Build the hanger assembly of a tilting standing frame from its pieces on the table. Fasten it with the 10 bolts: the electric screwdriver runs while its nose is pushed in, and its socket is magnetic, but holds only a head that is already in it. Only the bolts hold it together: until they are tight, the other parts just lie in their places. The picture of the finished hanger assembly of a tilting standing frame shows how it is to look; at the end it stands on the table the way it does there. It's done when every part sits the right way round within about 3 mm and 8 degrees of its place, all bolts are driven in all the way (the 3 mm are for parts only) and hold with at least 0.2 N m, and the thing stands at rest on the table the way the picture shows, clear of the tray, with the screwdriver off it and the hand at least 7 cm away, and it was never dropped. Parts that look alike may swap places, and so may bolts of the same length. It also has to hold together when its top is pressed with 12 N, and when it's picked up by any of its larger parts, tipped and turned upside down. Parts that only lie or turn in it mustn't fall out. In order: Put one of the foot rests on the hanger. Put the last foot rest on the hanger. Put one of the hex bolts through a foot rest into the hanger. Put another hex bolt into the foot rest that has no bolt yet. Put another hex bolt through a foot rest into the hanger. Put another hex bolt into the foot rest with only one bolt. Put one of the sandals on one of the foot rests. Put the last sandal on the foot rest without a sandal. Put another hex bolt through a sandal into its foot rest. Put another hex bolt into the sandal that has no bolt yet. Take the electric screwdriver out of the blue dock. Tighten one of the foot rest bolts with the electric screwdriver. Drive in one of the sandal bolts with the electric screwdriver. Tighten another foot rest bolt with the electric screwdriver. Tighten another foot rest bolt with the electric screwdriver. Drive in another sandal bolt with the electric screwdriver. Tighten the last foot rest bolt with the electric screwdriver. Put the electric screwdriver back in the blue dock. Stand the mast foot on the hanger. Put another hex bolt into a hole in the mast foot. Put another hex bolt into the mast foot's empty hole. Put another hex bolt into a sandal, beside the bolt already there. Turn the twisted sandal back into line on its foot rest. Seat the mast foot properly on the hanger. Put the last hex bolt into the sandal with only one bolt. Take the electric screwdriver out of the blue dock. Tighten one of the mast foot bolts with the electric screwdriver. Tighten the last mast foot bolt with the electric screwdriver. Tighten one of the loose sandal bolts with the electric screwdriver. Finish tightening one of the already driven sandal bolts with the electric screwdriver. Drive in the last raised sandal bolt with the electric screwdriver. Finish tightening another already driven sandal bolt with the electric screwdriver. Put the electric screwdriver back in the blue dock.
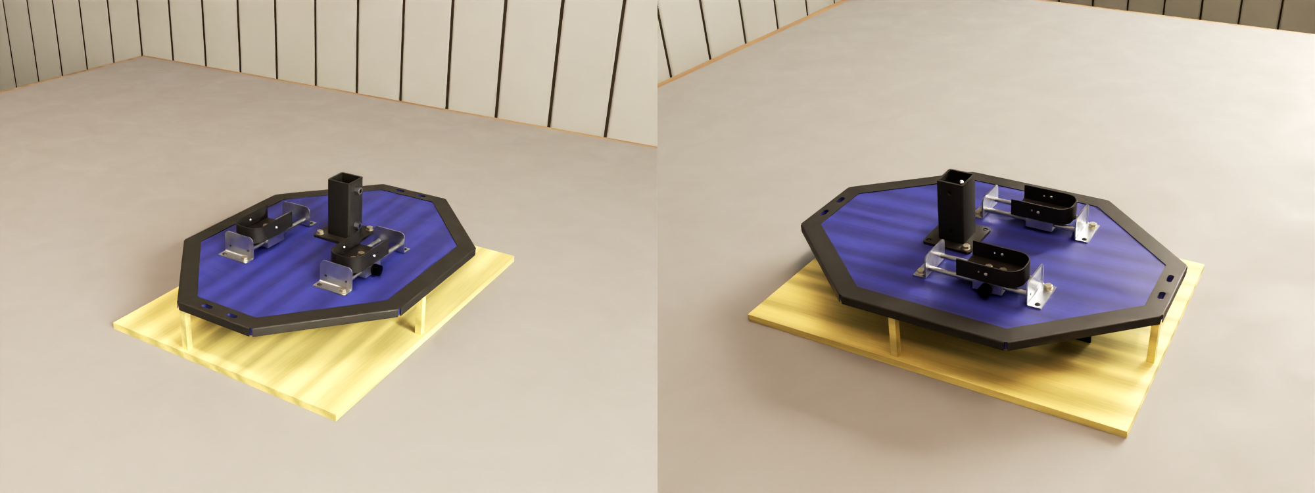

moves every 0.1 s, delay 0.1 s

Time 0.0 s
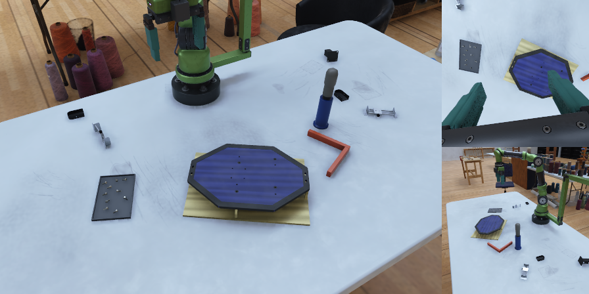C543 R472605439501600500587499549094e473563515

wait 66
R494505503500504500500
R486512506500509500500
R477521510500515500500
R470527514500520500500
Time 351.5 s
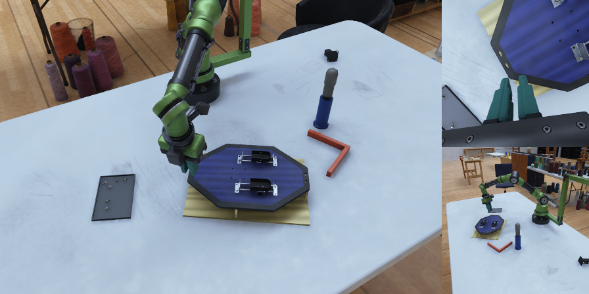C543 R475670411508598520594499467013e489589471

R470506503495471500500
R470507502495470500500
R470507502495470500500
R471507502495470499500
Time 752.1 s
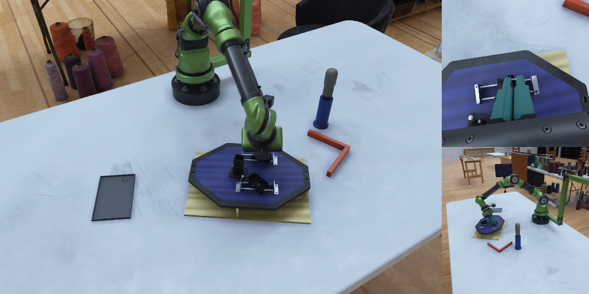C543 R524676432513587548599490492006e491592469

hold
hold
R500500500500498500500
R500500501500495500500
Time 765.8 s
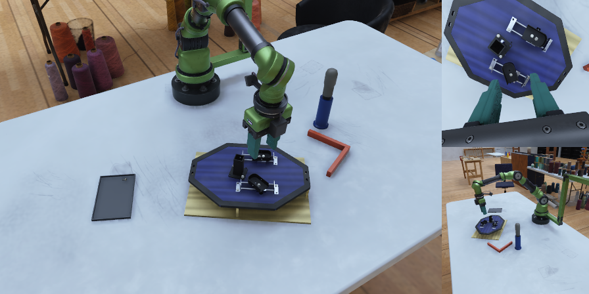C543 R520654409497600507581498558044e490586475

R499529494
R499522498
R500511500
hold
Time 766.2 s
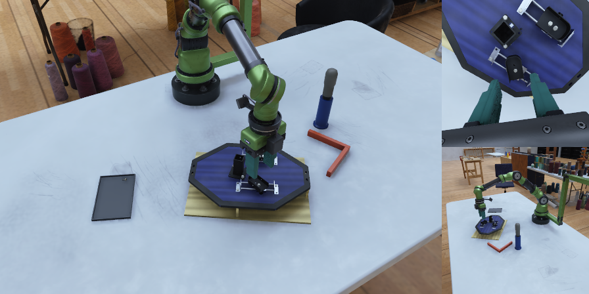C543 R519665406500600500576500565044e488587473

R500500500
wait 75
R500503500
R499511500
R499518500
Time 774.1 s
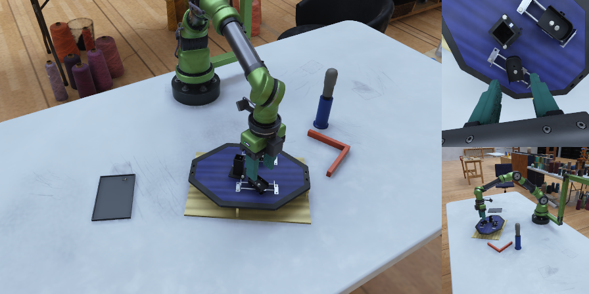C543 R519666406500600500576500565044e488587473

R500520500
R500518500500499500500
R500514500
R500509500
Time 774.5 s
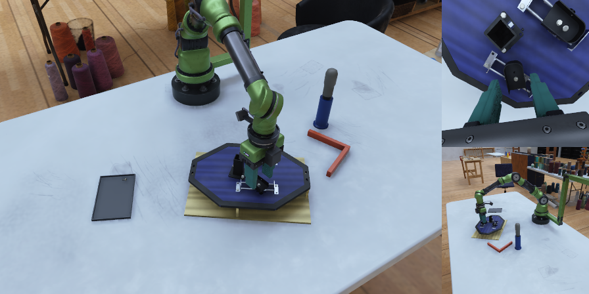C543 R519674406500600500576500565044e488589471

hold
hold
R500500500500500500497
hold
hold
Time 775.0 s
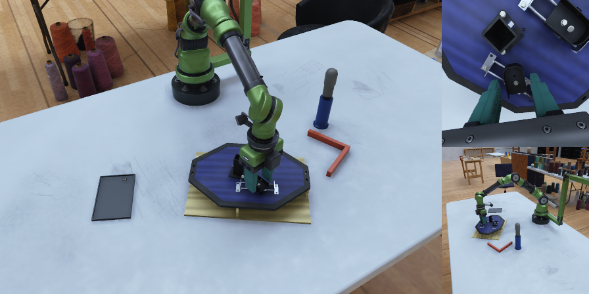C543 R519676406500600500576500565044e488590471

hold
R500500500500500500497
hold
R500500500500500500497
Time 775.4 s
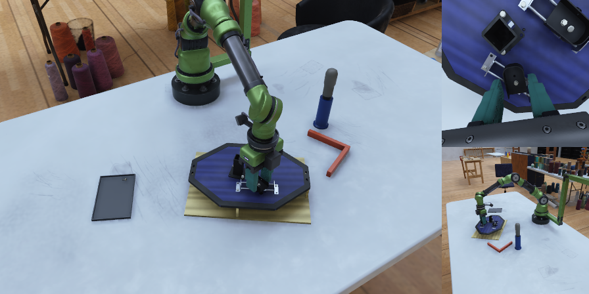C543 R519676406500600500576500565038e488590471

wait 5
R500500500500500500503
hold
R500500500500501500500
R500500500500508500497
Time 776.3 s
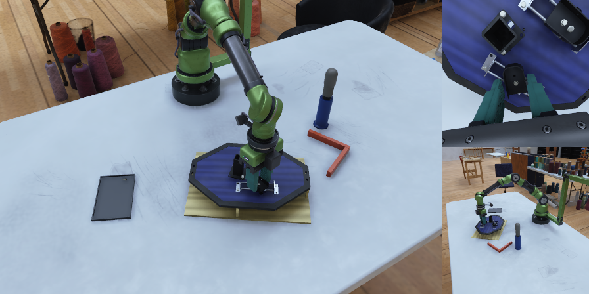C543 R519676406500600500576500565038e488590471

R500500500500516500500
R501500500500522500500
R500500500500526500500
R500499500500530500508
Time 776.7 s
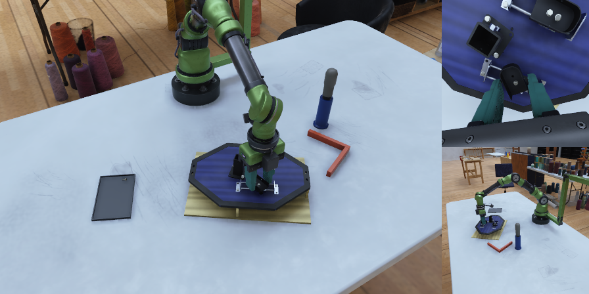C543 R519676406500600501590500544034e490590471

R500499500500532500490
R500500500500534500490
R500500500500536500497
R500500500500538500500
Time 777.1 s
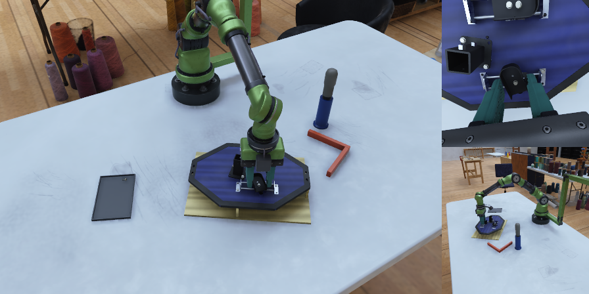C543 R519676406500600501600500496036e492590472

R500499500500539500500
R501500500500540500500
R500500500500539500500
R500500500500539500500
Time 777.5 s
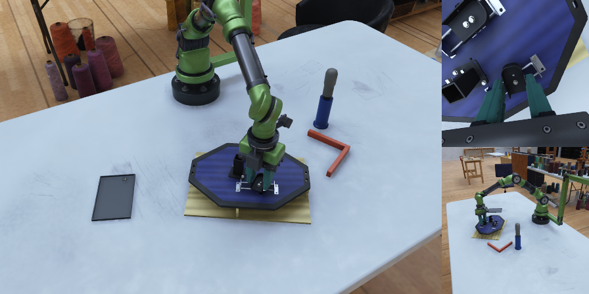C543 R519676406501600501582500442033e496589473

R500500500500538500500e505500502
R500501501500536500500
R499501501500534500500
R500500500500531500500
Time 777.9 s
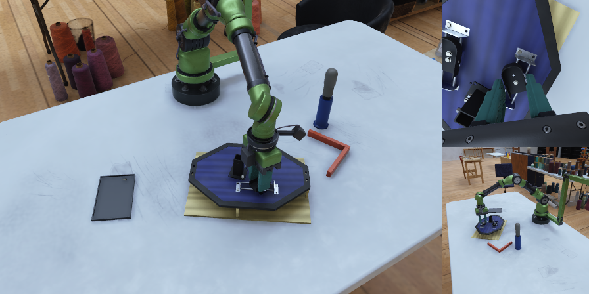C543 R519676406501600501539500408033e498590475

R501500500500529501500
R501500500500525500500
R500500500500521500500
R499500499500513500500
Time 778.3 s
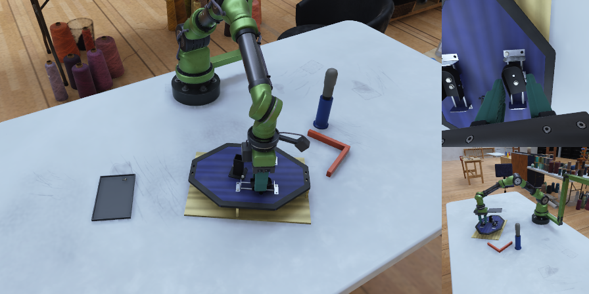C543 R519676406501600500500500400033e501590476

hold
R500500500
hold
hold
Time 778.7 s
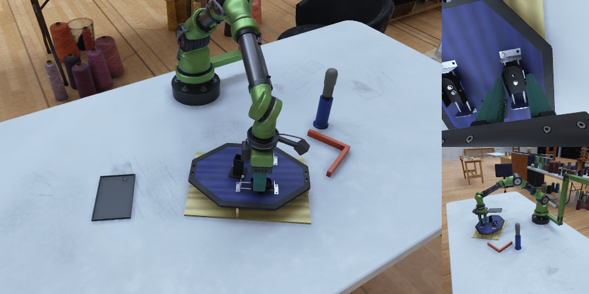C543 R519676406501600500492500400033e502590476

hold
hold
hold
hold
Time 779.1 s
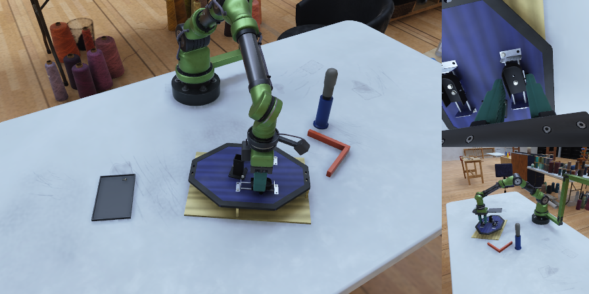C543 R519676406501600500492500400033e502590476

hold
hold
hold
hold
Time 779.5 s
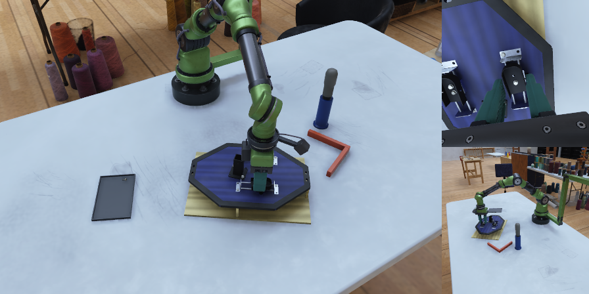C543 R519676406501600500492500400033e502590476

hold
hold
hold
hold
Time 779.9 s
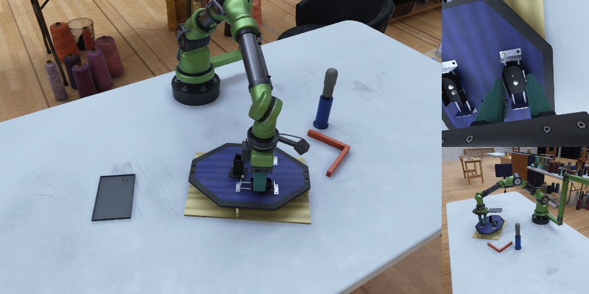C543 R519676406501600500492500400033e502590476

hold
hold
hold
hold
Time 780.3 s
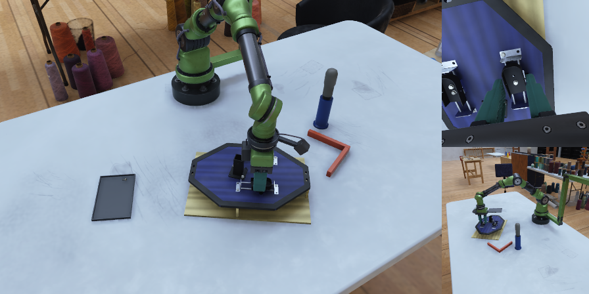C543 R519676406501600500492500400033e502590476

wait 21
R500500500500502500500
R500500500500505500500
R500500500500506500500
R500500500500506500500
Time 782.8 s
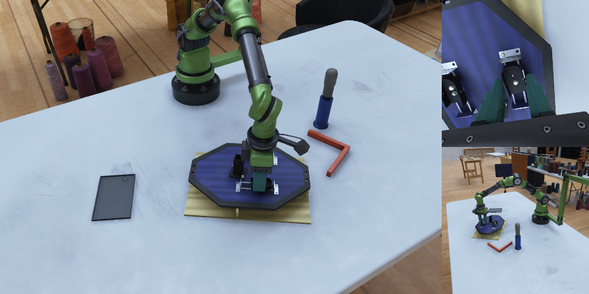C543 R519676406501600500489500401033e502590476

hold
R500500500500501500508
hold
hold
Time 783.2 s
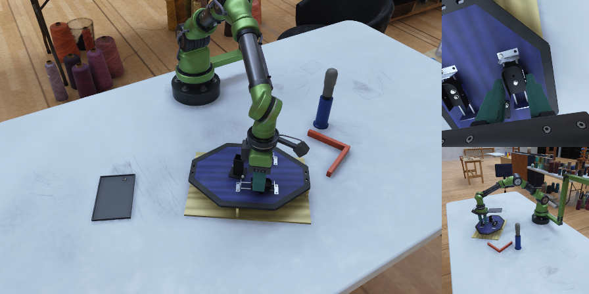C543 R519676406501600500484501401033e503590476

hold
hold
hold
hold
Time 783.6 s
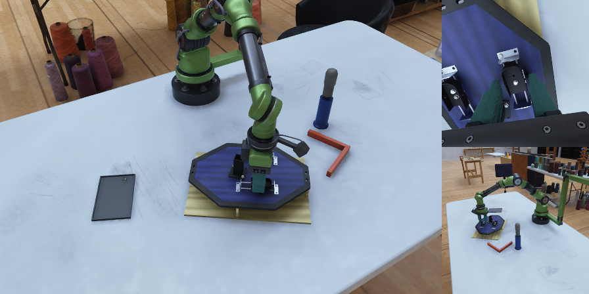C543 R519676406501600500484500401041e503590476

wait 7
R500499500
R500493500
R500484500
R501474500
R500470501500497500500
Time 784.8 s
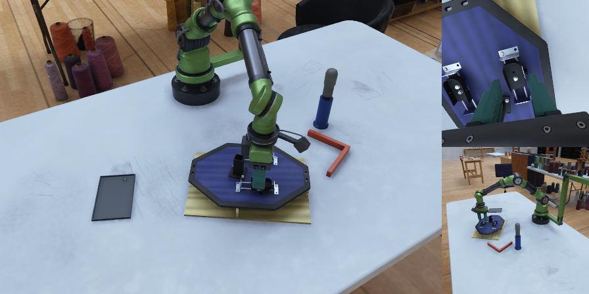C543 R519672406501600500484501401041e502589477

R496476504500487499500
R493486507500477499500
R491492509500471499500
R491495509501470498500
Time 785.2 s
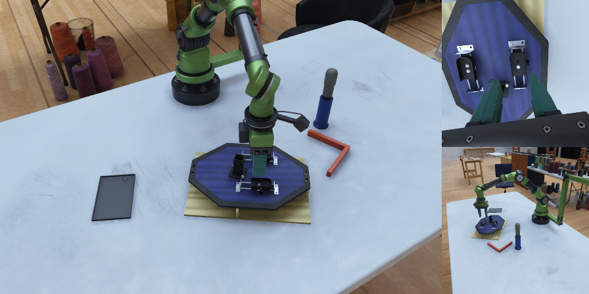C543 R518663408502600500507500400041e499585480

R491497508501470498500
R491497508501470498500
R491496509501470498500
R491497510501470499500
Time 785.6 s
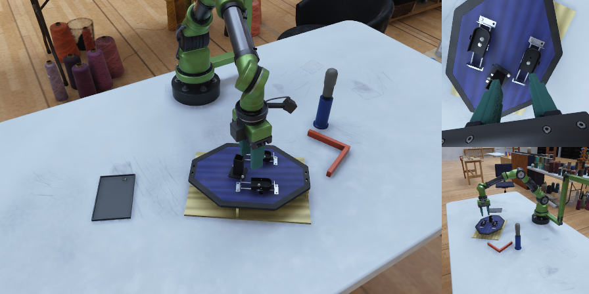C543 R513661411504600502550500413041e494581482

R491497510501470499500
R490497509502470499500
R491497508502471499500
R492497508502472499500
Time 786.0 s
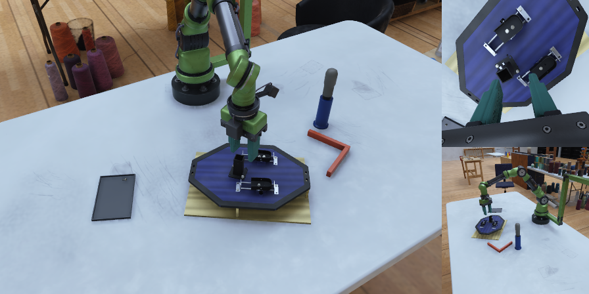C543 R509660415504600506582500443041e489578483

R493498507501478499500
R495499504501485500500
R498499502501492500500
hold
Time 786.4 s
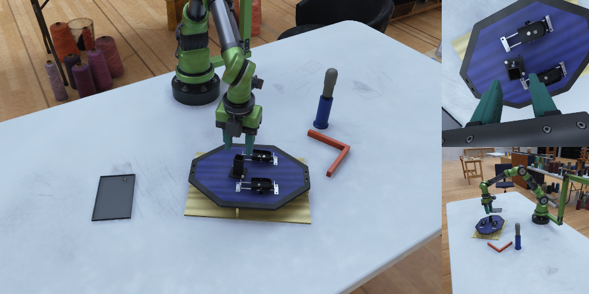C543 R507659418503600509595500470041e486577484

hold
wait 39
R500502500499500500500
R500509501498500501500
R500515501497500502500
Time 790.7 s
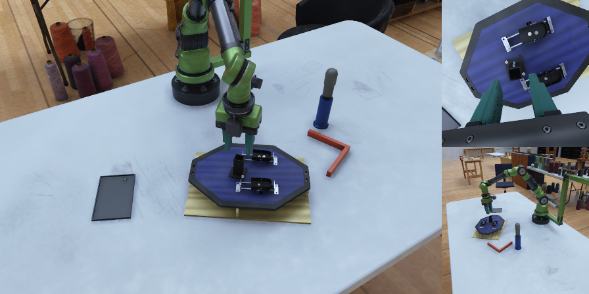C543 R507659418503600509595500470041e486577484

R500518502497500502500
R500517502
R500515501499500501500
R500513501
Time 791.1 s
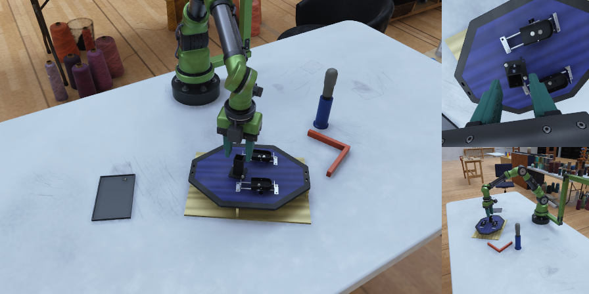C543 R507666419501600505595501470041e487577484

R500512500
R500510500
R500505500
hold
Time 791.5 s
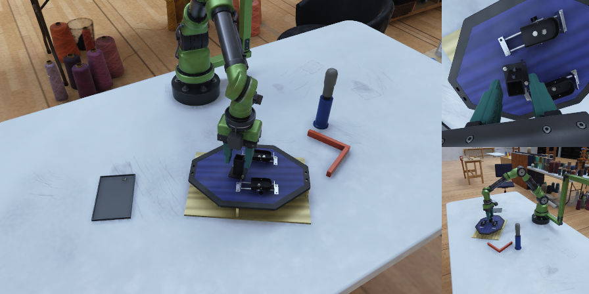C543 R507671419500600505595501470041e488578483

R500500499500500500472
hold
hold
hold
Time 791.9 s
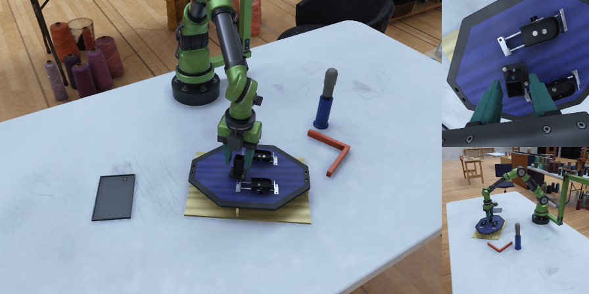C543 R507671418500600505595501470038e488579483

hold
hold
hold
hold
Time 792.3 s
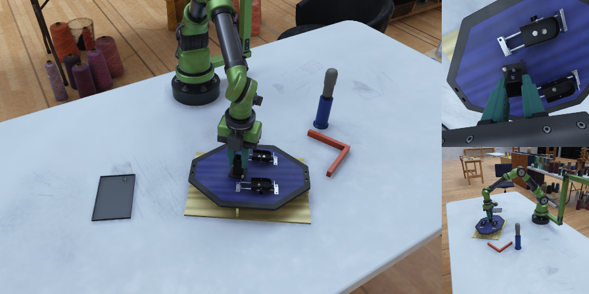C543 R507671418500600505595501470022e488579483

hold
hold
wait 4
R500498501
R500497501500499500500
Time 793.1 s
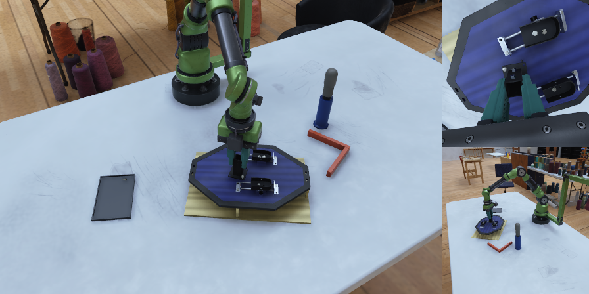C543 R507671418500600505595501470022e488579483

R500498500500498500500
R501499500501496499500
R501499500501494499500
R500499500501493499500
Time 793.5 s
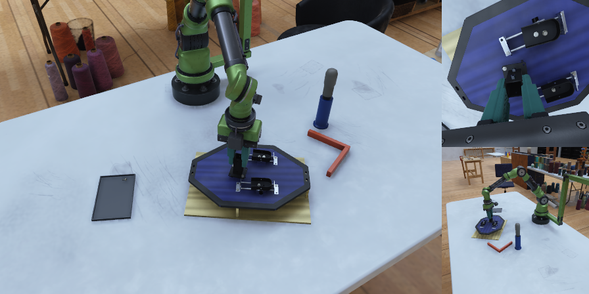C543 R507671419500600505596501473022e488578483

R500500500502493499500
R501501500502493499500
R501500500502493500500
R500500500501494500500
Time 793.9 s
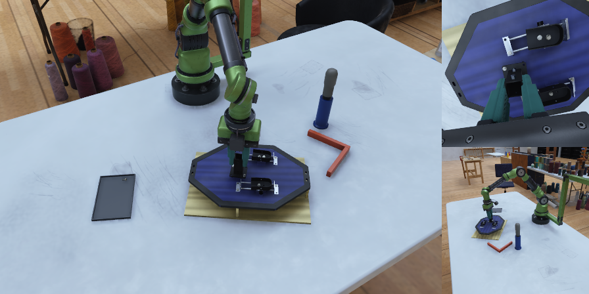C543 R507671419501600507599500483022e487579481

R500500500501495500500
R500500500501496500500
hold
hold
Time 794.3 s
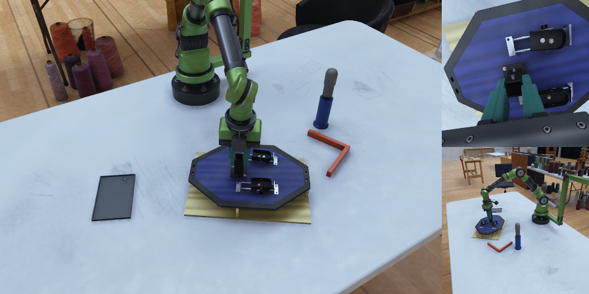C543 R507671419500600509600500491022e487580481

hold
hold
hold
hold
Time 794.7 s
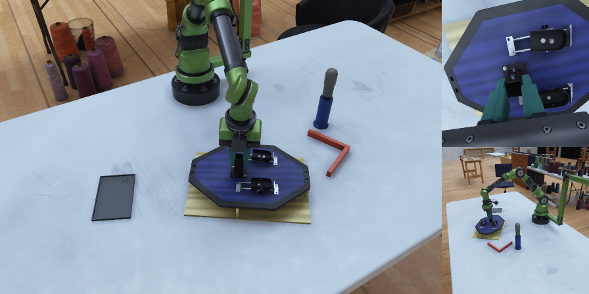C543 R507671419500600509600500492022e487580481

hold
hold
hold
hold
